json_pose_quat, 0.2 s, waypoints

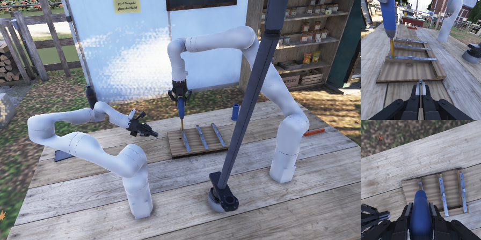R 507 37 984, -1 -1 -100, -29 -96 2, 32. L 442 214 854, -29 -83 -47, -95 23 19, 2. Camera -545 268 1596, 81 -17 -56, -24 -97 -5
{"right": {"position": [0.507, 0.037, 0.984], "rotation": [0.007, 0.989, -0.148, -0.003], "gripper": 0.032}, "left": {"position": [0.442, 0.214, 0.854], "rotation": [0.452, 0.569, -0.640, 0.250], "gripper": 0.002}}

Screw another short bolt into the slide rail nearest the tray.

{"right": {"position": [0.506, 0.036, 0.978], "rotation": [0.006, 0.989, -0.147, -0.004], "gripper": 0.022}, "left": {"position": [0.434, 0.175, 0.850], "rotation": [0.462, 0.503, -0.664, 0.304], "gripper": 0.000}}
